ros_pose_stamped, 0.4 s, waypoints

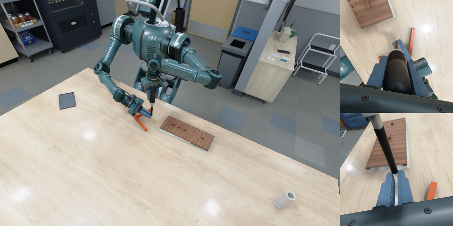R 392 230 826, -17 90 -40, 98 18 0, 7. L 388 243 977, 1 -2 -100, 86 -51 2, 33. Base. Camera 1007 639 1612, -64 -29 -71, -49 87 9
right_pose: {position: {x: 0.3924, y: 0.2302, z: 0.8262}, orientation: {x: -0.535, y: -0.644, z: -0.350, w: 0.420}}
right_gripper: {position: 0.0072}
left_pose: {position: {x: 0.3883, y: 0.2428, z: 0.9772}, orientation: {x: 0.869, y: 0.496, z: 0.001, w: 0.010}}
left_gripper: {position: 0.0326}
base: {forward: 0.0000, left: 0.0000, turn_left: 0.000}

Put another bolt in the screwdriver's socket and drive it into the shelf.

right_pose: {position: {x: 0.3955, y: 0.2167, z: 0.8294}, orientation: {x: -0.536, y: -0.645, z: -0.349, w: 0.418}}
right_gripper: {position: 0.0086}
left_pose: {position: {x: 0.3848, y: 0.2486, z: 0.9849}, orientation: {x: 0.869, y: 0.496, z: 0.001, w: 0.010}}
left_gripper: {position: 0.0000}
base: {forward: 0.0000, left: -0.0001, turn_left: 0.000}
